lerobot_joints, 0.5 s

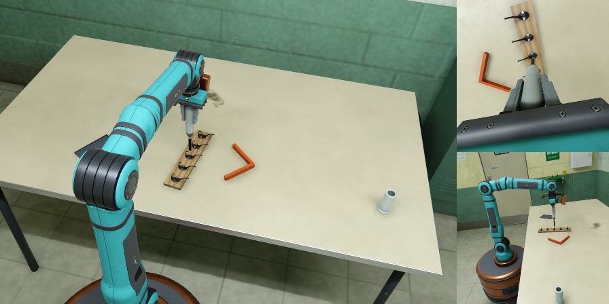R joints -22 -4 103 0 80 4, 580 204 201, 1 0 -100, -29 96 0, 30. Base. Camera -300 -555 1199, 59 39 -71, 60 -80 5
{"j1.pos": -21.5, "j2.pos": -3.6, "j3.pos": 103.5, "j4.pos": -0.4, "j5.pos": 80.0, "j6.pos": 4.4, "grip.pos": 27, "forward.pos": 0.0, "left.pos": 0.0, "turn_left.pos": 0.0}

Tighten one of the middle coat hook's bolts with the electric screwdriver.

{"j1.pos": -21.6, "j2.pos": -3.2, "j3.pos": 104.1, "j4.pos": -0.4, "j5.pos": 78.9, "j6.pos": 4.5, "grip.pos": 1, "forward.pos": 0.0, "left.pos": 0.0, "turn_left.pos": 0.0}
